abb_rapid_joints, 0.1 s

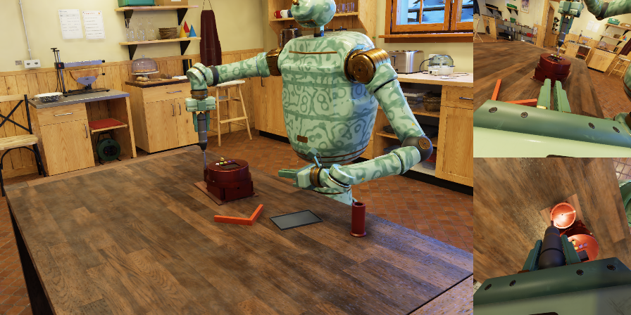R joints 79 53 -72 111 123 -122 28, 450 -253 245, 1 -1 -100, -94 34 -1, 36. L joints -2 38 -12 103 139 -68 106, 379 159 143, 25 -96 -10, -97 -25 1, 8. Torso joints 349. Base. Camera 1244 1215 615, -52 -80 -29, -83 56 -6
T_ROB_R: MoveAbsJ [79.4,52.6,-71.5,110.8,123.2,-121.5,27.8], vmax, fine, tool0;
T_ROB_R: g_MoveTo 35.6;
T_ROB_L: MoveAbsJ [-2.4,37.5,-12.0,102.6,138.8,-67.8,106.0], vmax, fine, tool0;
T_ROB_L: g_MoveTo 8.1;
Set_torso [349.4];
Set_base [0.0,0.0,0.0];

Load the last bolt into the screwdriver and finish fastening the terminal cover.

T_ROB_R: MoveAbsJ [79.0,52.8,-71.4,110.8,123.1,-121.2,27.3], vmax, fine, tool0;
T_ROB_R: g_MoveTo 25.6;
T_ROB_L: MoveAbsJ [-2.3,37.5,-12.1,102.6,138.8,-67.7,106.1], vmax, fine, tool0;
T_ROB_L: g_MoveTo 9.1;
Set_base [0.0,0.2,0.0];
